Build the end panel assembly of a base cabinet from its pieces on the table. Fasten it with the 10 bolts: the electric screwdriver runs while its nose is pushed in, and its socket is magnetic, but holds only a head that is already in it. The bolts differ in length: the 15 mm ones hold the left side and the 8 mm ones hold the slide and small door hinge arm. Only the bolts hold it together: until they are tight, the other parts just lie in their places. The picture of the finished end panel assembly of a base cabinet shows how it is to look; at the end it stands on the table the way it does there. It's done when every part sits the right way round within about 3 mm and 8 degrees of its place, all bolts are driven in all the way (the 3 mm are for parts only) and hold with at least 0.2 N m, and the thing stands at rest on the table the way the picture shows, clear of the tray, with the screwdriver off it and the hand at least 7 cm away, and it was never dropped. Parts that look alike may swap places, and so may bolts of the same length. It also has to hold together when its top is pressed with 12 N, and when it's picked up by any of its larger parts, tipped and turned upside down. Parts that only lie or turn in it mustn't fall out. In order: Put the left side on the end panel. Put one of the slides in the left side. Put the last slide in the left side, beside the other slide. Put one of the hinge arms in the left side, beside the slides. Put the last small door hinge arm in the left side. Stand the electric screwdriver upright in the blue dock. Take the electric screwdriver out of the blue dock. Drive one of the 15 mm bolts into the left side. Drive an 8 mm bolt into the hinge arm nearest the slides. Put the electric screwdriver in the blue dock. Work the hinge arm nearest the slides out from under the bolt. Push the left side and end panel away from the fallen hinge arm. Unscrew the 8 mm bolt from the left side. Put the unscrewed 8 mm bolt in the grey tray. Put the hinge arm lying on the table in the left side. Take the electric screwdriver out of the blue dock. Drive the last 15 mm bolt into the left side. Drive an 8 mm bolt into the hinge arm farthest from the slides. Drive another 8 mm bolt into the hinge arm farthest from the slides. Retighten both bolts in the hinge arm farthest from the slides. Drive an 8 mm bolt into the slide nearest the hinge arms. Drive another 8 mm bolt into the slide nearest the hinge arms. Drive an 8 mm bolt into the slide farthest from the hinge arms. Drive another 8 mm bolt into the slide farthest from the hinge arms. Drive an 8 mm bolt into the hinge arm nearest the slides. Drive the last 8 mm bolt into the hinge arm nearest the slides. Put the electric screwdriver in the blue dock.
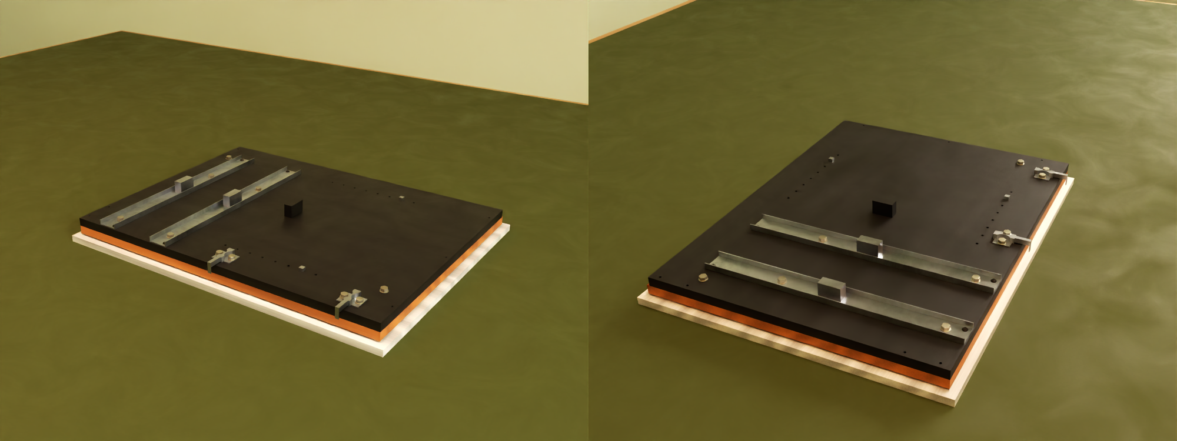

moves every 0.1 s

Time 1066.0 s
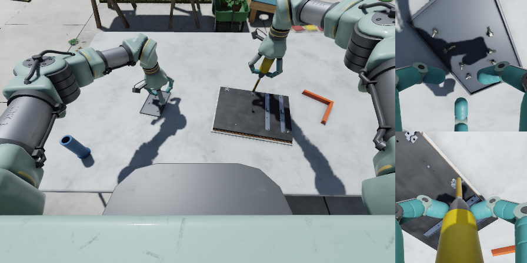C559 R566617392501600499599499512028t500475631i518510632m482510633e583544324 L461643384508600506404506528043t500530633i526485633m474485633e419566322 E500559

Rt501520488m523487479
Rt501520488i474483476
Rt501520488
Rt501520488
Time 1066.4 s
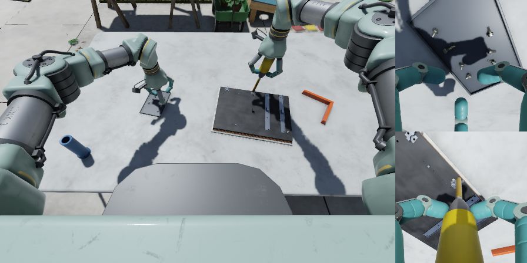C559 R566617392501600499599499512028t500475631i518510632m482510633e583544324 L461643384508600506404506528043t500530633i526485633m474485633e419566322 E500559

Rt501520488i474483475
Rt501520488
Rt501520488
Rt501520488i474483476
Rt501520488
Rt501520488
Rt501520488
Rt501520488i474483475
Rt501520488
Rt501520488
Rt501520488m523487478
Rt501520488i474483476
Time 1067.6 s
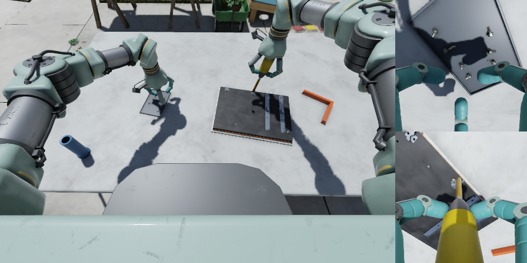C559 R566617392501600499599499512028t500475631i518510632m482510633e583544324 L461643384508600506404506528043t500530633i526485633m474485633e419566322 E500559

Rt501520488
Rt501520488
Rt501520488
Rt501520488
Rt501520488
Rt501520488
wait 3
Rt501520489
Rt501520489
Rt501520489
Rt501520488i474483475
Rt501520488
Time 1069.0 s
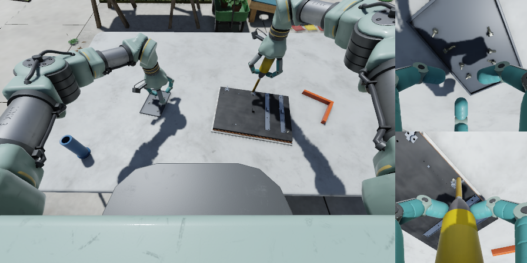C559 R566617392501600499599499512028t500475631i518510632m482510633e583544324 L461643384508600506404506528043t500530633i526485633m474485633e419566322 E500559

hold
Rt501520489
Rt501520489
Rt501520489
Rm524487477
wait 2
Rt501520489
Rt501520489i474484476
Rt501520489
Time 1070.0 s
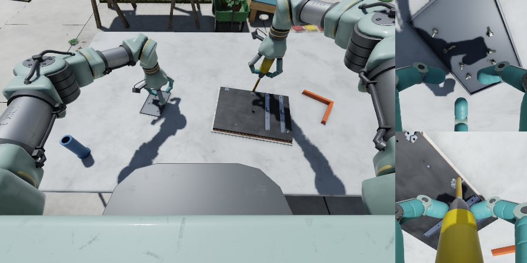C559 R566617392501600499599499512028t500475631i518510632m482510633e583544324 L461643384508600506404506528043t500530633i526485633m474485633e419566322 E500559

Rt501520489
Rt501520489i474483475
Rt501520489
Rt501520489
Rt501520489i474484476
R500497497t501520489
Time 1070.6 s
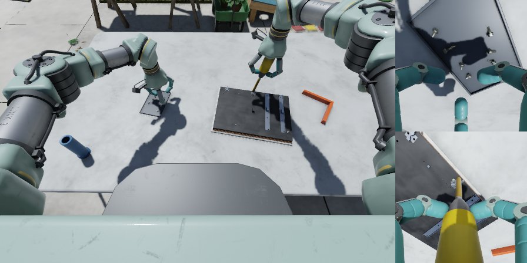C559 R566617392501600499599499512028t500475631i518510632m483510633e583544324 L461643384508600506404506528043t500530633i526485633m474485633e419566322 E500559

R499497498t501520489
R498498499t501520489i474483475
R498498499t501520489
R497497499t501520489
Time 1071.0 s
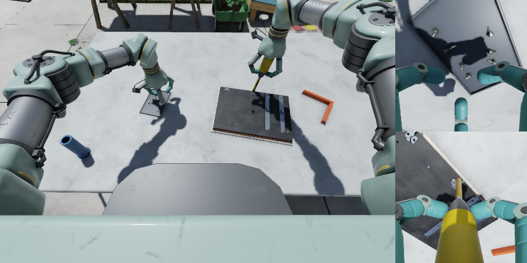C559 R566617392502600499599499512028t500475631i518510632m482510633e582544324 L461643384508600506404506528043t500530633i526485633m474485633e419566322 E500559

R497496499t501520489
R497493499t501520489
R498490498t501520489
R500486496t501520489
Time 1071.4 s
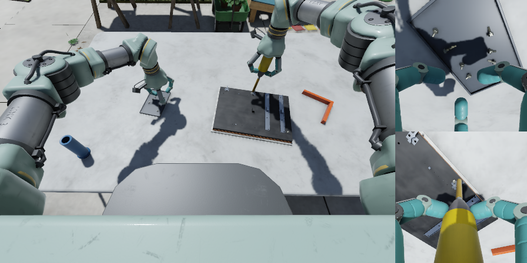C559 R565617393502600498599498512028t500475632i518510632m483510632e581544325 L461643384508600506404505528043t500530633i526485633m474485633e419566322 E500559

R502482494t501520489
R504479492
R504479492
R503482492
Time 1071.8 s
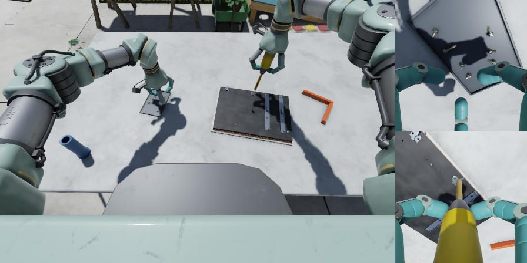C559 R566612391502600499599498512028t500475632i518510632m483510632e583540324 L461643384508600506404506528043t500530633i526485633m474485633e419566322 E500559

hold
hold
hold
hold
hold
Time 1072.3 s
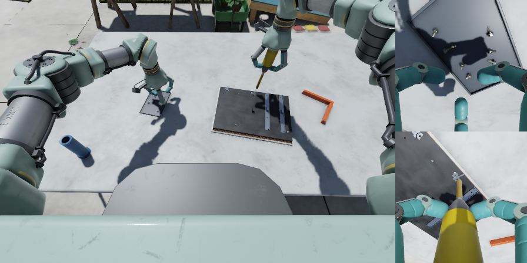C559 R566609390502600498599498512028t500475632i518510632m483510632e584539323 L461643384508600506404505528043t500530633i526485633m474485633e419566322 E500559

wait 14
Rt501520488
Rt501520488
hold
hold
hold
hold
hold
hold
hold
hold
hold
hold
hold
hold
Rt501520488
Rt501520488
Rt501520488
Rt501520488
Rt501520488
Rt501520488
Rt501520488
Rt501520488
Rt501520488
Rt501520488
R501501498t501520488
R502505499499500500500t501520488
R504511500499500499500t501520488
R505514500498500499500t501520488
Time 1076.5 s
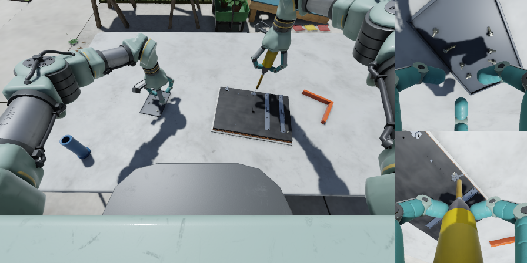C559 R564610391502600498599498512028t500475632i518510632m483510632e580539324 L458642384508600506404505528043t500530633i526485633m474485633e415565323 E500559

R505514500t501520488
R504510500t501520488
R502506499500500499500t501520488
R500504498t501520488
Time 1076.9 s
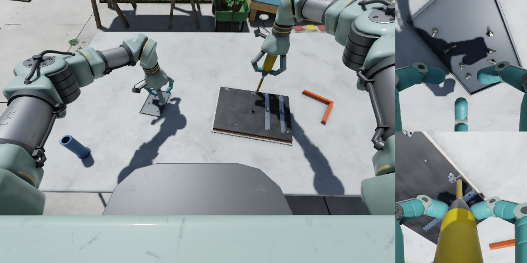C559 R568615392503600496599498512028t500475632i518510632m483510632e581543325 L461643384508600506404505528043t500530633i526485633m474485633e419566322 E500559

Rt501520488
Rt501520488
Rt501520488
Rt501520488
Rt501520488
Rt501520488
Rt501520488
Rt501520488
R500497497t501520488
Rt501520488
R500498496t501520488
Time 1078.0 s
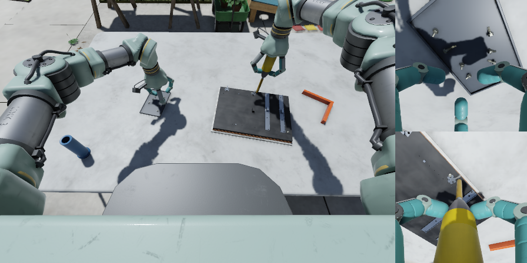C559 R568616392504600497599497512028t500475632i518510632m483510632e581544325 L461643384508600506404505528043t500530633i526485633m474485633e419566322 E500559

R499499496t501520488
R499500497t501520488
R499500497t501520488
Rt501520488
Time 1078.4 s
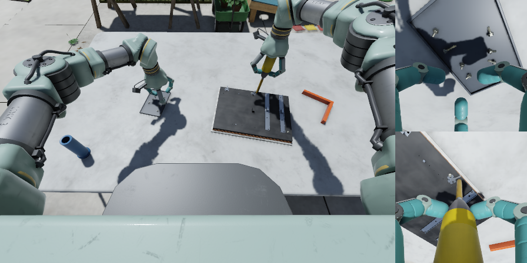C559 R568617392504600497599497512028t500475632i518510632m483510632e581544325 L461643384508600506404505528043t500530633i526485633m474485633e419566322 E500559

Rt501520488
Rt501520488
Rt501520488
Rt501520488
Rt501520488
Rt501520488
Rt501520488
Rt501520488
Rt501520488
R499497498t501520488
R498497498t501520488
R498497499t501520488
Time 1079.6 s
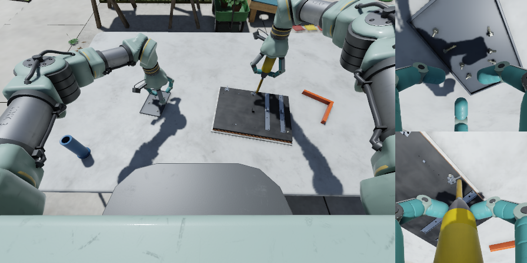C559 R568617392504600497599497512028t500475632i518510632m483510632e581544325 L461643384508600506404505528043t500530633i526485633m474485633e419566322 E500559

Rt501520488
R498497498t501520488
R498497498t501520488
R498497498t501520488
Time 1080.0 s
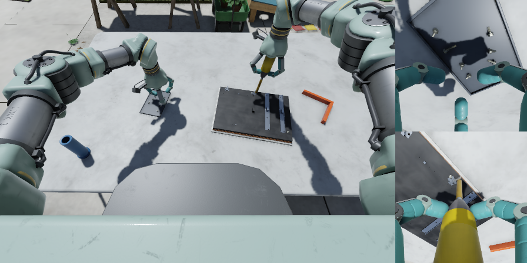C559 R568617392504600497599497512028t500475632i518510632m483510632e580545325 L461643384508600506404505528043t500530633i526485633m474485633e419566322 E500559

R498497498t501520488
R498498498t501520488
R498498498t501520488
R498498498t501520488
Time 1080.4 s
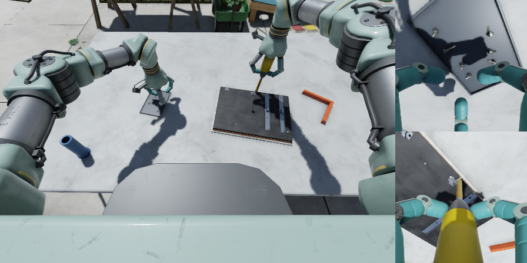C559 R567617392504600497599497512028t500475632i518510632m483510632e580545325 L461643384508600506404505528043t500530633i526485633m474485633e419566322 E500559

R498497498t501520488m523486478
R498497498
R498497498
R498497498t501521488
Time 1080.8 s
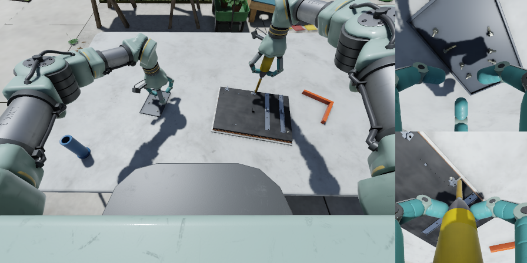C559 R567617392504600497599497512028t500475632i518510632m482510632e579545325 L461643384508600506404505528043t500530633i526485633m474485633e419566322 E500559

Rt501521488
Rt501521488
Rt501521488
Rt501521488m523487478
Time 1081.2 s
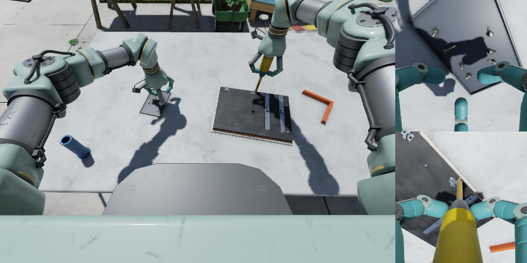C559 R566617393504600497599497512028t500475632i518510632m482510632e578545326 L461643384508600506404505528043t500530633i526485633m474485633e419566322 E500559

Rt501521488
Rt501521488
hold
hold
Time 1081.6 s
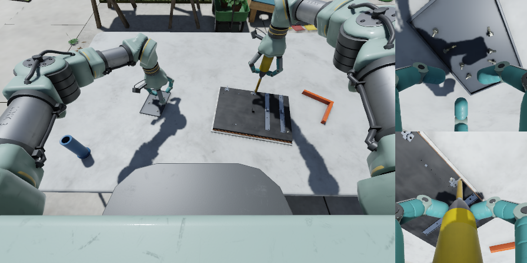C559 R566617393504600497599497512028t500475632i518510632m483510632e578545326 L461643384508600506404505528043t500530633i526485633m474485633e419566322 E500559

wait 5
Rt501521487
Rt501521487
hold
hold
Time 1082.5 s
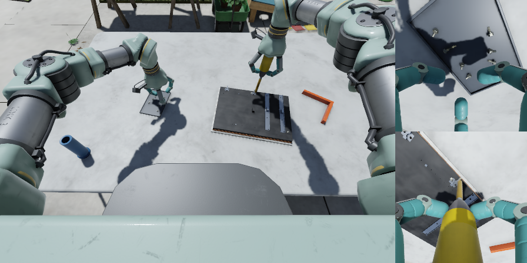C559 R566617393504600497599497512028t500475632i518510632m483510632e578545326 L461643384508600506404505528043t500530633i526485633m474485633e419566322 E500559

Rm523487479
hold
hold
hold
hold
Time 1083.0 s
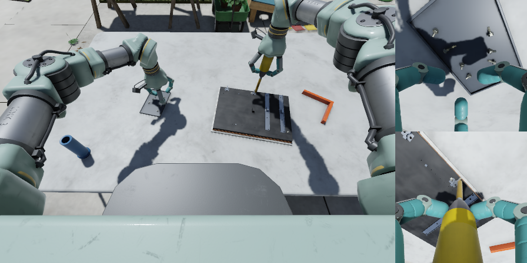C559 R566617393504600497599497512028t500475632i518510632m483510632e578545326 L461643384508600506404505528043t500530633i526485633m474485633e419566322 E500559

hold
hold
hold
hold
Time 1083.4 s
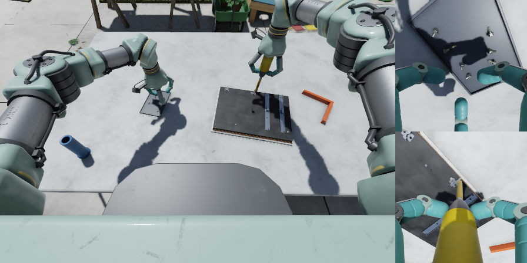C559 R566617393504600497599497512028t500475632i518510632m483510632e578545326 L461643384508600506404505528043t500530633i526485633m474485633e419566322 E500559

Rt501521487
Rt501521487
Rt501521487
Rt501521487
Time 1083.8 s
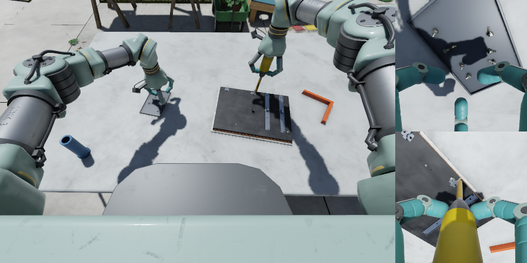C559 R566617393504600497599497512028t500475632i518510632m483510632e578545326 L461643384508600506404505528043t500530633i526485633m474485633e419566322 E500559

Rt501521487
Rt501521487
Rt501521487
Rt501521487
Rt501521487
Rt501521487
Rt501521487
Rt501521487
Rt501521487
Rt501521487
Rt501521487
Rt501521487
Rt501521487
Rt501521487
Rt501521487
Rt501521487i475482476
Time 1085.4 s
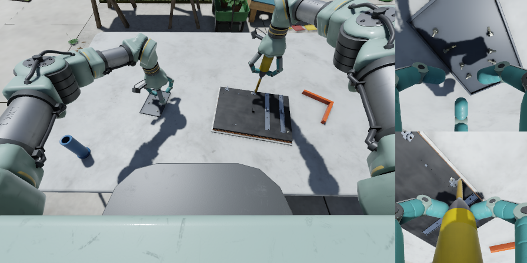C559 R566617393504600497599497512028t500475632i518510632m483510632e578545326 L461643384508600506404505528043t500530633i526485633m474485633e419566322 E500559

Rt501521487
Rt501521487
Rt501521487
Rt501521487
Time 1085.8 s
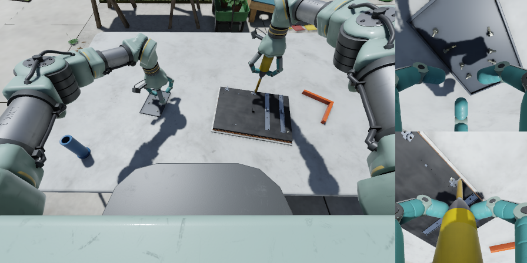C559 R566617393504600497599497512028t500475632i518510632m483510632e578545326 L461643384508600506404505528043t500530633i526485633m474485633e419566322 E500559

Rt501521487m523487480
Rt501521487
Rt501521487
Rt501521487
Rt501521487
Rt501521487
Rt501521487
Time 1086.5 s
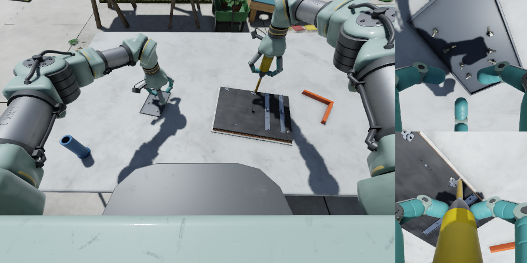C559 R566617393504600497599497512028t500475632i518510632m483510632e578545326 L461643384508600506404505528043t500530633i526485633m474485633e419566322 E500559

Rt501521487
Rt501521487
Rt501521487
R500497497t501521487
R501496496t501521487
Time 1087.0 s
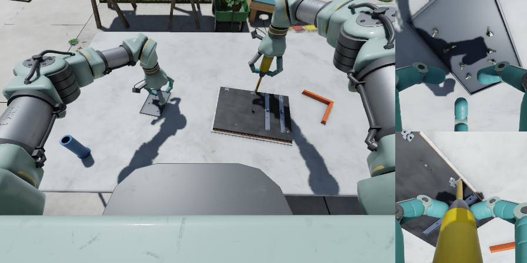C559 R566617393504600497599497512028t500475632i518510632m483510632e578545326 L461643384508600506404505528043t500530633i526485633m474485633e419566322 E500559

R501493496t501521487
R501489495
R502484494
R503480492
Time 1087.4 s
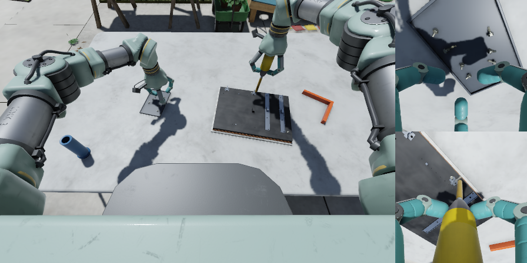C559 R567615392504600497599497512028t500475632i518510632m483510632e580543325 L461643384508600506404506528043t500530633i526485633m474485633e419566322 E500559

R504478492
R504480492t501521486
R502485493t501521486
R501490495t501521486
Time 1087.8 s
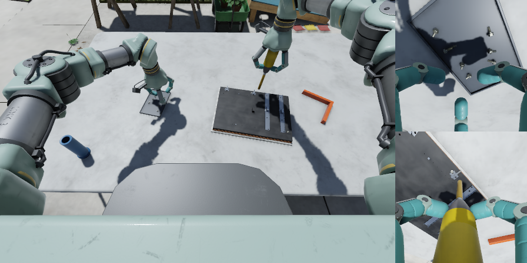C559 R565609391504600497599497512028t500475632i518510632m483510632e580538324 L458642384508600506404505528043t500530633i526485633m474485633e415565323 E500559

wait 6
Rt501521486m522487480
Rt501521486
Rt501521486
Rt501521486
Rt501521486
Rt501521486
Rt501521486
Rt501521486
Rt501521486
Rt501521486
Rt501521486
Rt501521486
Rt501521486
Rt501521486
Rt501521486
Rt501521486
Rt501521486
Rt501521486
Rt501521486
Rt501521486
Rt501521486
Rt501521486
Rt501521486
Rt501521486
Rt501521486m522487481
Rt501521486
Rt501521486
Rt501521486
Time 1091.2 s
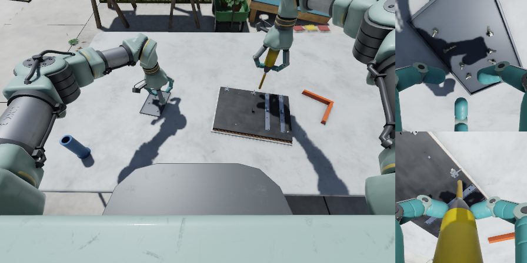C559 R568609390504600497599497512028t500475632i518510632m483510632e583539324 L461643384508600506404505528043t500530633i526485633m474485633e419566322 E500559

Rt501521486
Rt501521486
Rt501521486
Rt501521486
Rt501521486
Rt501521486
Rt501521486
Rt501521486
Rt501521486
Rt501521486
Rt501521486
Rt501521486
Rt501521486
Rt501521486
Rt501521486
Rt501521486
Rt501521486
Rt501521486
Rt501521486
Rt501521486
Rt501521486
Rt501521486
Rt501521486
Rt501521486
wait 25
Rm522488482
hold
hold
hold
Rm522487482
hold
hold
Rt501521485
Rt501521485
hold
Rt501521486
Rt501521486
Rt501521486
Rt501521486
Rt501521486
Rt501521486
Rt501521486
Rt501521486
Rt501521486
Rt501521486
Rt501521486
Rt501521486
hold
hold
hold
hold
hold
hold
hold
R498499497
R495502494500500501500
R492507492
R489511490501500502500
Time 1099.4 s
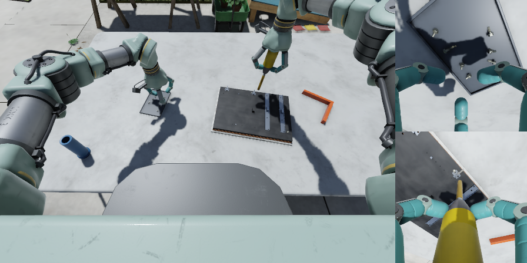C559 R567610390503600496599497512028t500475632i518510632m483510632e584539324 L461643384508600506404506528043t500530633i526485633m474485633e419566322 E500559

R488513489
R490512490
R493510492
R496507495
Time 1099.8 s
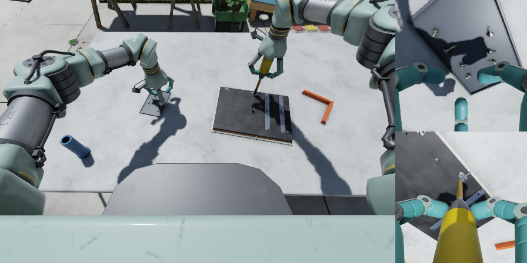C559 R561614388502600497599498512028t500475632i518510632m483510632e583540323 L458642384508600506404505528043t500530633i526485633m474485633e415565323 E500559

hold
hold
R499499498
Rt501521485
